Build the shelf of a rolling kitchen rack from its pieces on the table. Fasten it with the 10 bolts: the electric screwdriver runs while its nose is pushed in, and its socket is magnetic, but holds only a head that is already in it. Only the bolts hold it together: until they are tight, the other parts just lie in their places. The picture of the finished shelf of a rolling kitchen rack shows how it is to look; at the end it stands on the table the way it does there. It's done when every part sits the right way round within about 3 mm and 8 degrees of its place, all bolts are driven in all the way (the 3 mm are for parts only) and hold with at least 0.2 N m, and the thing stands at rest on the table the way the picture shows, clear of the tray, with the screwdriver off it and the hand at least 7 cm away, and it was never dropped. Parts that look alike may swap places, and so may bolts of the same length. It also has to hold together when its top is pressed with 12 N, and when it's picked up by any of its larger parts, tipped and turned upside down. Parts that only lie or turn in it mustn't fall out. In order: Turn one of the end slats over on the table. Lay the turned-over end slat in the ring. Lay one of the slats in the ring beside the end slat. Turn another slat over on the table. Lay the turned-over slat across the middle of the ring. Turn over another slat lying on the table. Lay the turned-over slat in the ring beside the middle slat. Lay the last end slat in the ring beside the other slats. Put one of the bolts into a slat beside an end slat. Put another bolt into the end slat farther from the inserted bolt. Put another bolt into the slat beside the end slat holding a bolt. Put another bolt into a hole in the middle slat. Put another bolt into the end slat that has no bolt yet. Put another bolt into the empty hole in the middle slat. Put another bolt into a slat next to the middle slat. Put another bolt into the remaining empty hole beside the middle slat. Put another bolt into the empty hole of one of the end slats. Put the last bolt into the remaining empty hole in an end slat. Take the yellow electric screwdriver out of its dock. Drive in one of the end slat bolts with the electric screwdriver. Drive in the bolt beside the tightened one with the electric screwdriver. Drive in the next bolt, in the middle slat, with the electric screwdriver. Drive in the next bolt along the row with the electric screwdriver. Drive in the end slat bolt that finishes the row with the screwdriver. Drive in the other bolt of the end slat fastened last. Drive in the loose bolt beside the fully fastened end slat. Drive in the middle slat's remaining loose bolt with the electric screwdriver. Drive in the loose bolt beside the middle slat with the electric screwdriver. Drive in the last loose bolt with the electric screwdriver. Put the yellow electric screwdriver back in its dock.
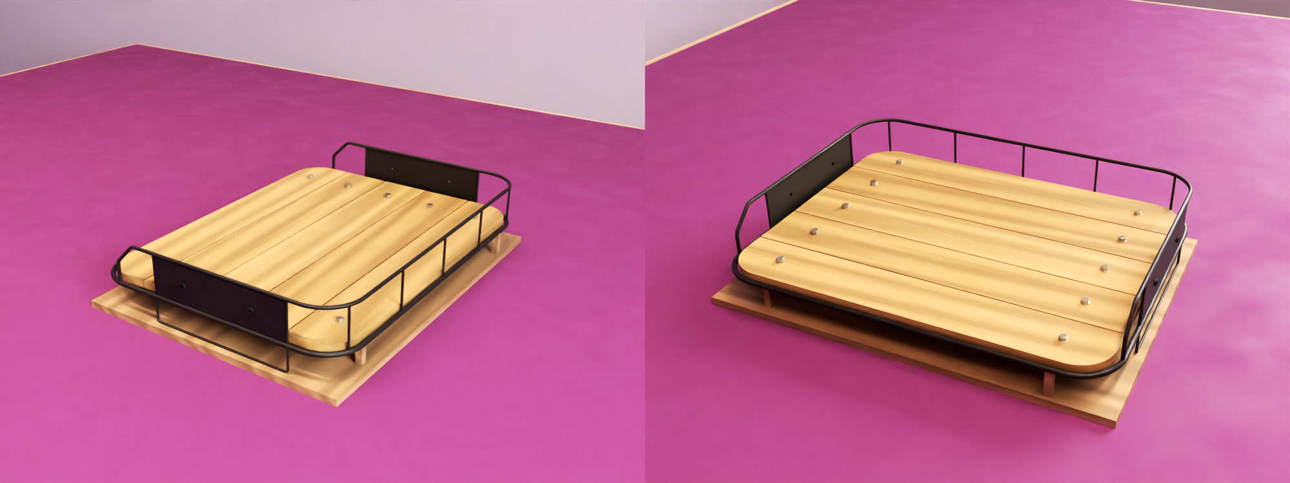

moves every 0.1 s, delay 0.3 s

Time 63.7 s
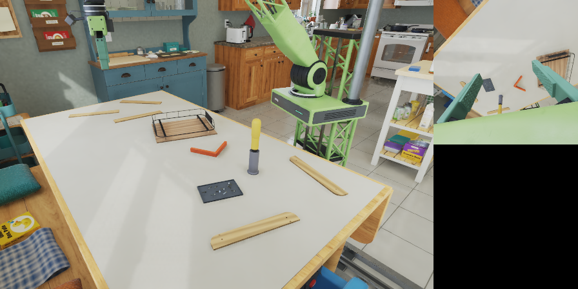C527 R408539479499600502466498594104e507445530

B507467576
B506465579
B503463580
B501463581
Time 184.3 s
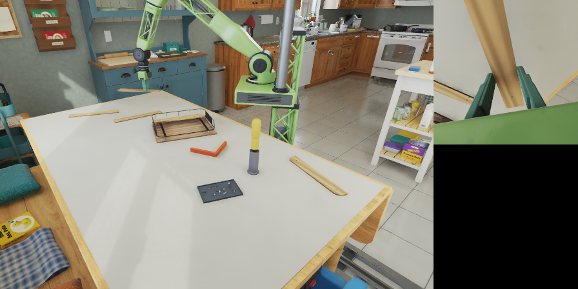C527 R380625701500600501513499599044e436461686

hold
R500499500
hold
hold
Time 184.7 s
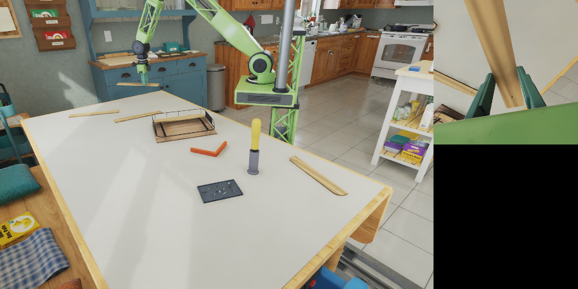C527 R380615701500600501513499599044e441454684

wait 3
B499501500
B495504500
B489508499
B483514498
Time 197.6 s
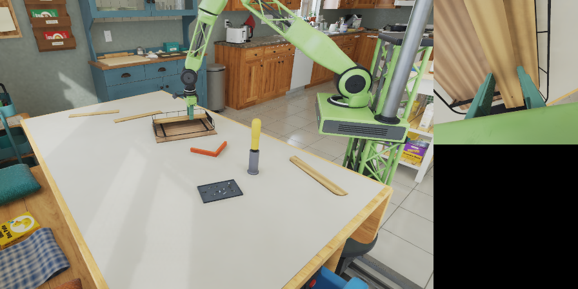C527 R463637601496599511469489594044e514470583

R499500500
hold
R500500500
hold
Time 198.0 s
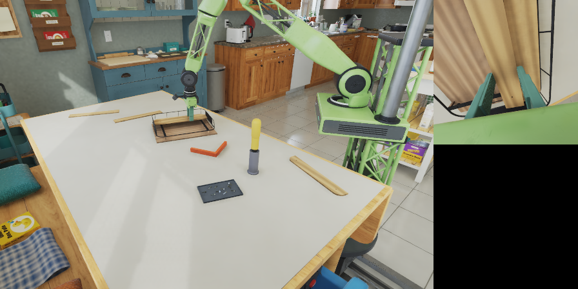C527 R463638601496599511469489594044e514470583

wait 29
R500501500
R500502500499499500500
R500503500
R501503500
R501503500
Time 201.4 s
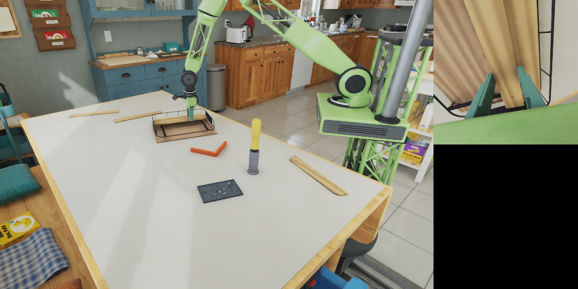C527 R463638602496599511469489594044e514470583

R500502500
hold
hold
hold
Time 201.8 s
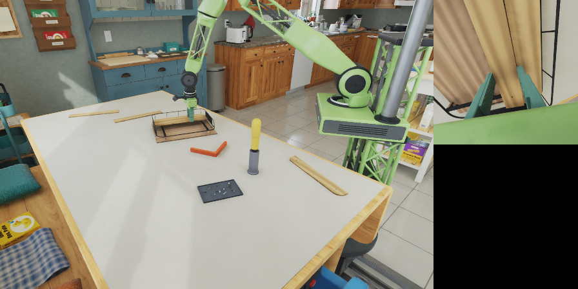C527 R463640602496599510468490594044e513472584

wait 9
R500500500500500500514
R500500500500500499505
hold
R500499500
R500497501
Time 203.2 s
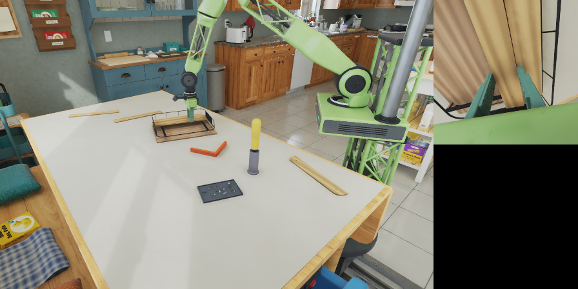C527 R463640602496599510468490594047e513472584

R500491500
R500484500
R501475500
R501469500500500500505
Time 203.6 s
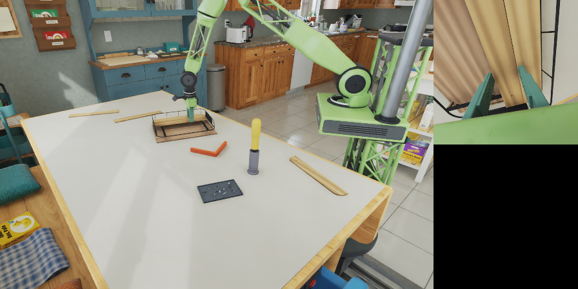C527 R463639602497599510468490594049e514471584

R501464500499500500500
R502462500497500499500
R503462501496500498500
R503462500495501498500
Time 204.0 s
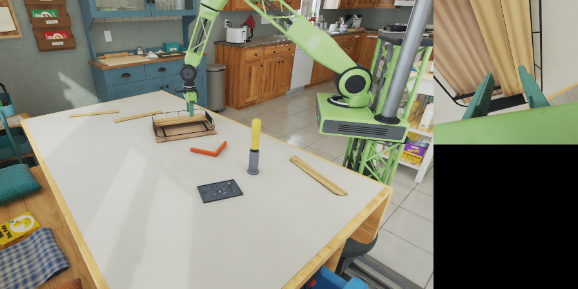C527 R463629602497599510468490594054e519464583

R503467500496501499500
R502476501497501499505
R501488501
R500496501
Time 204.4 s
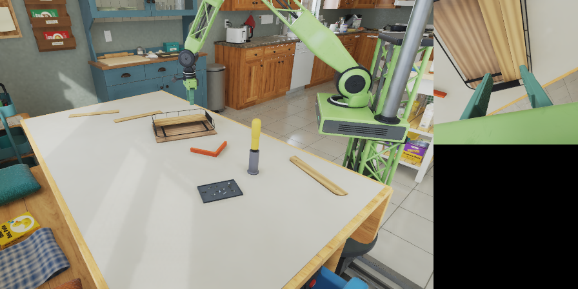C527 R465613602499600505468495595054e528453583

hold
R500500500500500500497
hold
hold
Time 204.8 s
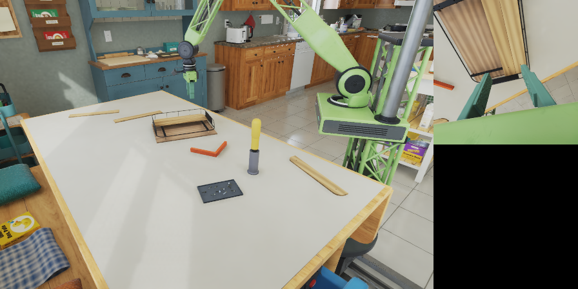C527 R465606602500600502469498595059e532449583

hold
hold
hold
hold
hold
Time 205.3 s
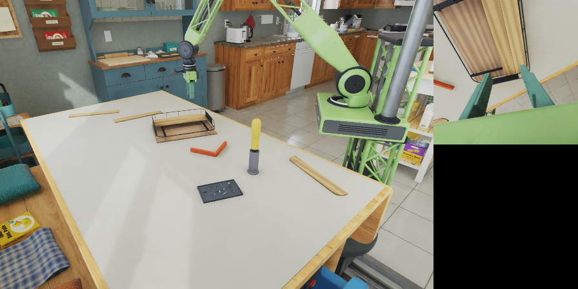C527 R465606602500600502469498595056e532449583

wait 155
B505497503
B515490508
B527482514
B537475520
B543468524
B547464527
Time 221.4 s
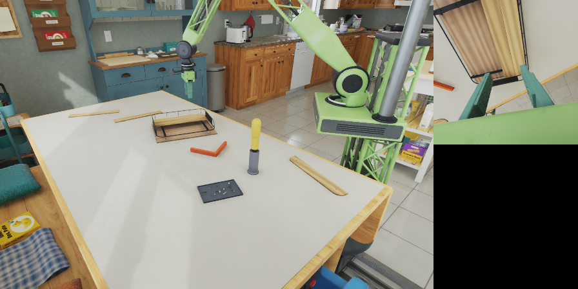C527 R461606602500600502468498595056e529449584

B548464527
B545465526
B539468523
B530473518
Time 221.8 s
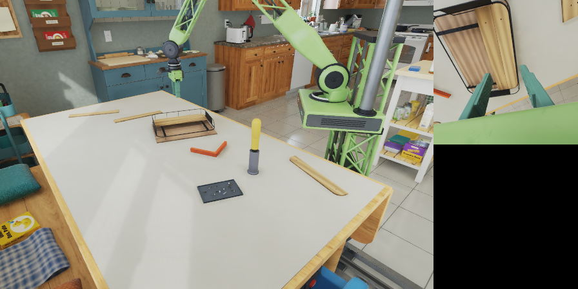C527 R440606606500600502460498592056e508449594

B520481513
B510491506
hold
hold
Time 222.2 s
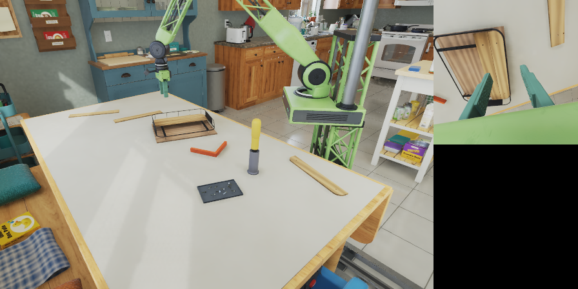C527 R427606608500600502455498589056e497449599

hold
hold
hold
hold
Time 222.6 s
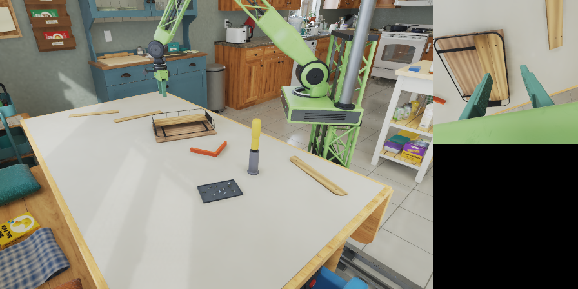C527 R426606608500600502454498589056e495449600

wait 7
R498501500
R492504501
R483508502500499500500
R470513503
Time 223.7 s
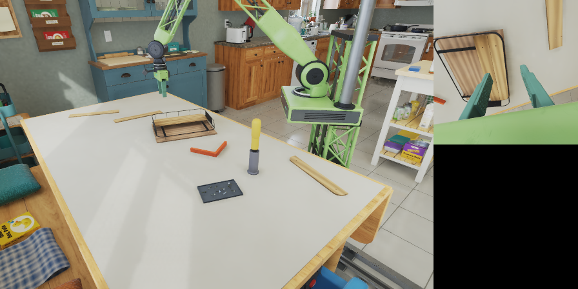C527 R426606608500600502454498589056e495449600

R461516504500498500500
R458519506500498500500
R457519507500498500500
R456519507500498501500
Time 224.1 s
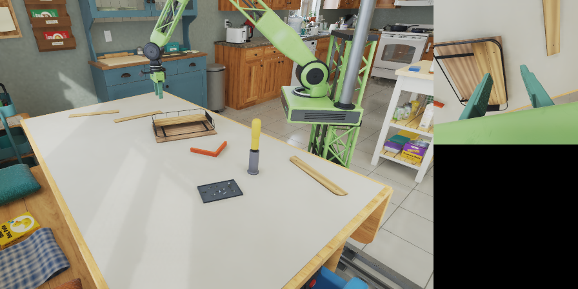C527 R416610609500600502453498588056e487458601

R456520506500498501500
R457520507
R456520507500498501500
R455520506500498501500
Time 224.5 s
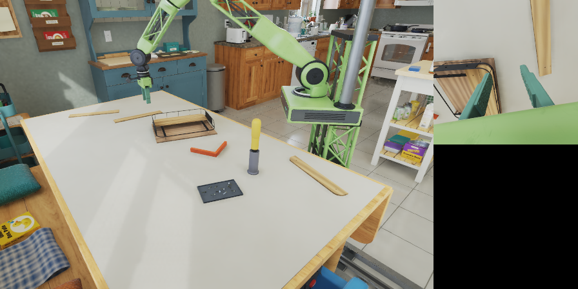C527 R397618612500600502451498587056e476473603

R455519504500498500500
R454519503500498500500
R454519503500498501500
R457518505500498501500
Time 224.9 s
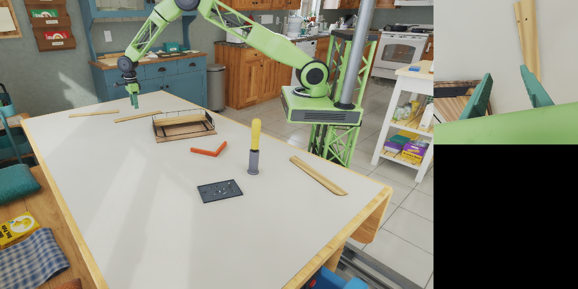C527 R381626615500600502449498586056e468487604

R461518505500498501500
R470520504
R480520502
R491515500
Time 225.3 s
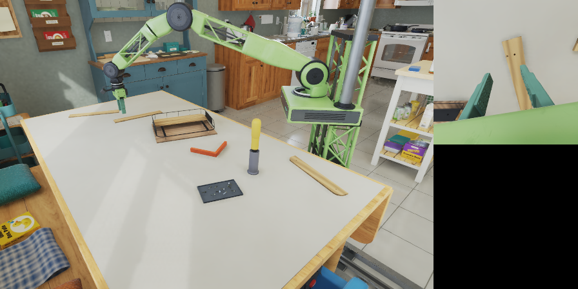C527 R361634616501600502446499584056e458508605

R497509500
R500504500
hold
R501500500
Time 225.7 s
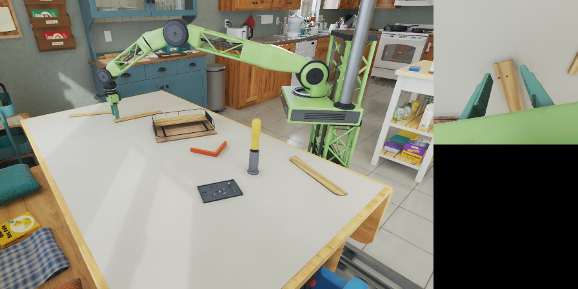C527 R352641617500600502445499584056e453523605

hold
hold
hold
hold
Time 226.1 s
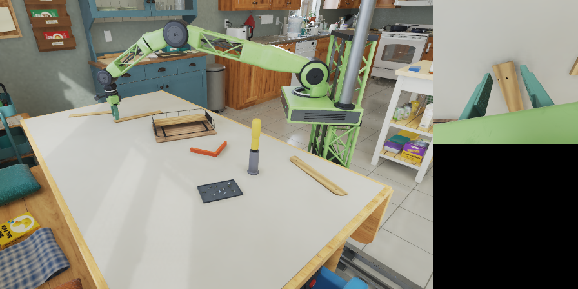C527 R352642617500600502445498584056e453524605

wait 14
R500501499500500500497
R500503499
R499506499
R499509498500501500500
R500510498
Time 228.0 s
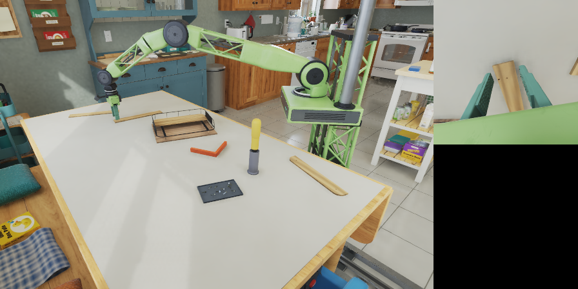C527 R352643617500600502445498584053e453524605

R500509499
R500506500
R500505500
R500503500
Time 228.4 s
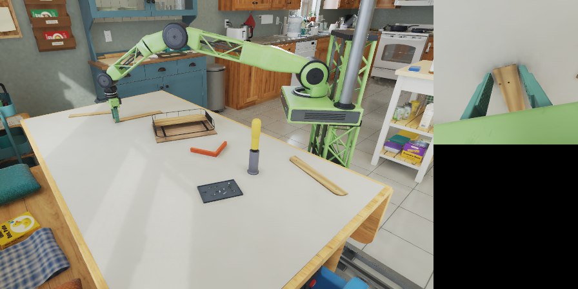C527 R352647616500600502446498584053e453526605

hold
hold
R499502500501500500460
R499501500501500500460
R500501500500500500460
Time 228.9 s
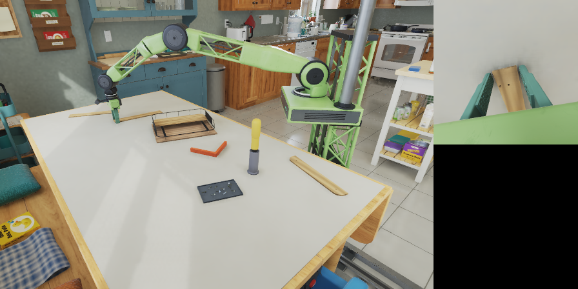C527 R352648616500600502446499584053e452528605

R500501500500500500490
R500500500500501500490
R500500500500500500490
R500500500500500500500
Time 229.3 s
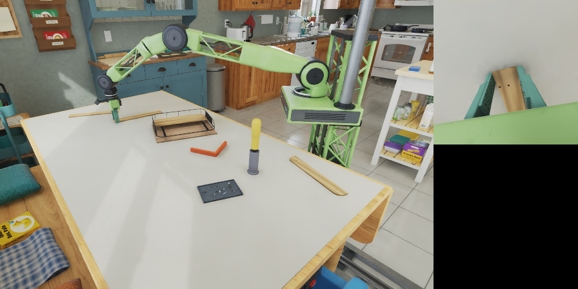C527 R352648616500600502446498584044e452528605

hold
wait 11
R500496500499500501500
R501489501498500503500
R501477501497500506500
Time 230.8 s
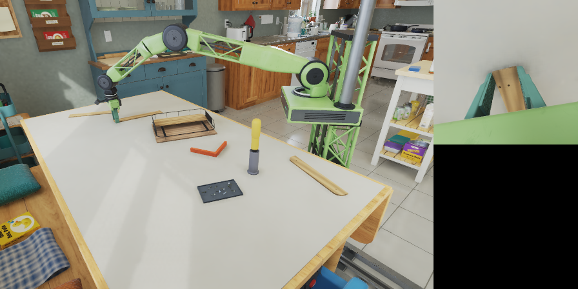C527 R352648616500600502446498584044e452528605

R500466500495500509500
R500459499493500511500
R500457500491500513500
R501456501490500515500
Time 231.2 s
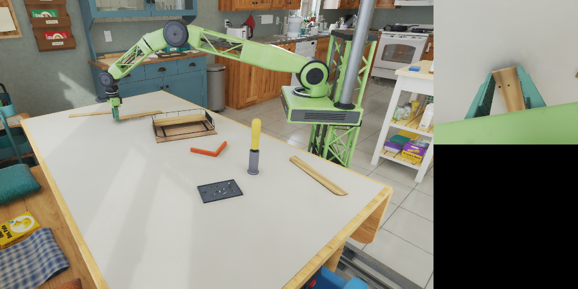C527 R352644617495600500446498584044e454521606

R502456502490500515500
R502459502490499515500
R502462501491499515500
R503464502491500514500
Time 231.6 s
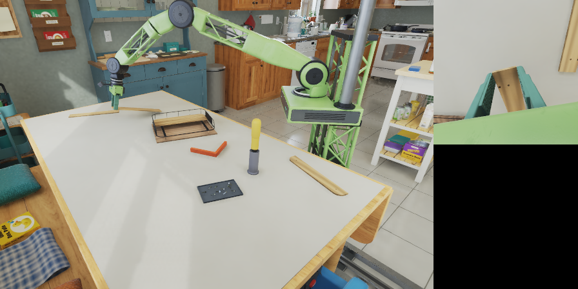C527 R352625616476596487447498585044e462500610

R503464501491500513500
R502467502491500513500
R502469502492500513500
R502469502492500513500
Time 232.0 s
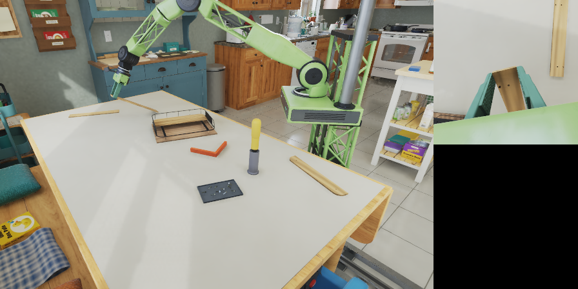C527 R353608616455586474447498584044e471484616

R502470502491500514500
R503471503490500515500
R504474502490499516500
R504475502491499516500
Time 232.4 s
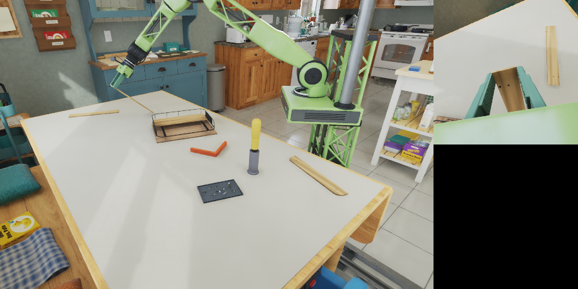C527 R354592617438569463447498585044e479473621

R504476503491500515500
R504479503490500515500
R505483502490500516500
R506487502490500516500
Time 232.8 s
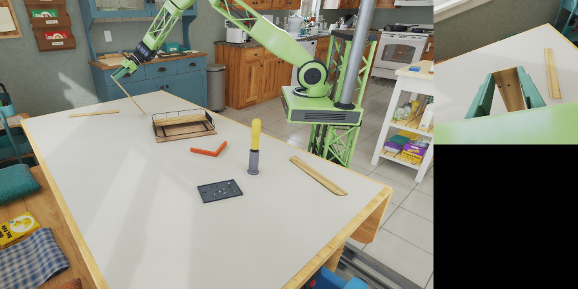C527 R356582618426550454447498585044e482470625

R506488503490500516500
R506491503490499516500
R506496503490499516500
R506500503490499516500
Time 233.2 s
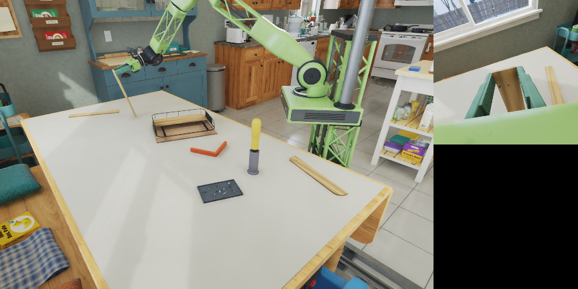C527 R358574618418525449447499585044e483471629

R507503503490500516500
R507506503490500515500
R507509503490499515500
R507510503492499513500
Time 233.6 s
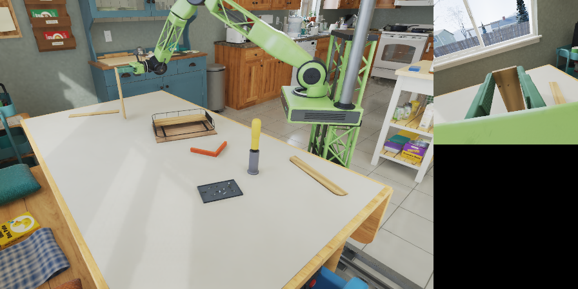C527 R360571620415498447447499585044e479480633

R505509503494499510500
R505506502496499506500
R506506503
R511507505
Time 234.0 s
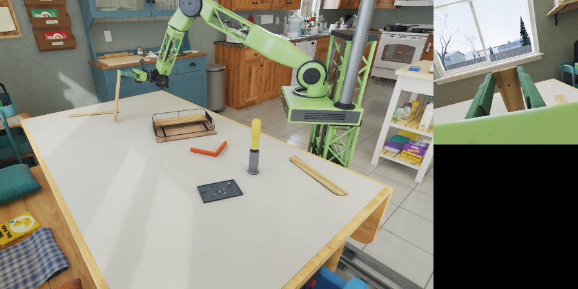C527 R363574622418473449447499585044e472493636

R516511509501500498500
R519514513503500495500
R520516513506500490500
R520518512509500486500
